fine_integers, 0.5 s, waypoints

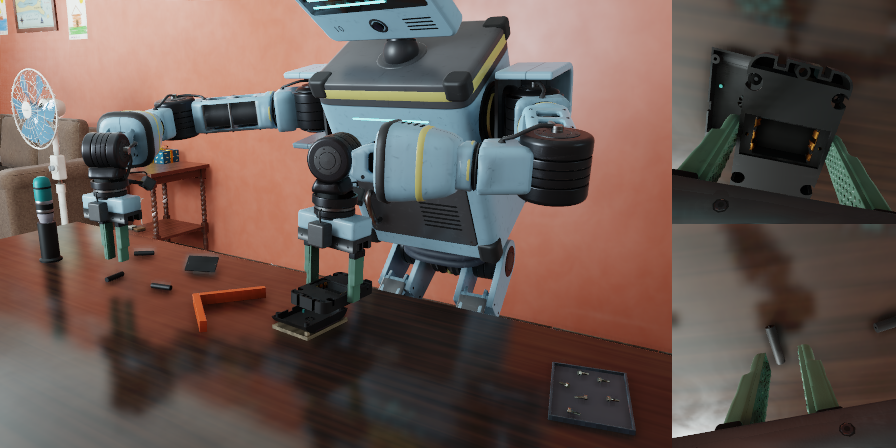R 516 -429 54, 0 -1 -100, -12 99 0, 26. L 484 78 77, 0 -4 -100, 8 100 -4, 74. Base. Camera 1237 604 414, -80 -55 -25, -57 82 -1
51564,-42851,5418,1896,-31323,78,2625,48416,7808,7701,-1304,-31363,616,7373,0,0,0

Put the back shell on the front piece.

51552,-42833,5437,1683,-31306,-7,2625,48047,3428,5864,-1314,-31347,1326,6405,0,43,1
